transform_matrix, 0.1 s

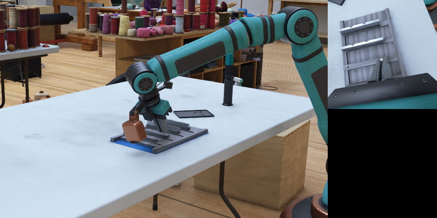R 580 491 46, -4 -51 -86, -100 6 2, 6. Base. Camera -409 1958 572, 54 -80 -25, -83 -56 2
matrix: -0.042 -0.998 -0.043 0.580 -0.860 0.058 -0.506 0.491 0.508 0.016 -0.861 0.046; gripper: 0.006
base: 0.000 0.000 0.000

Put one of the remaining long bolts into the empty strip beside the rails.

matrix: -0.045 -0.998 -0.044 0.580 -0.860 0.061 -0.506 0.491 0.508 0.015 -0.861 0.043; gripper: 0.000
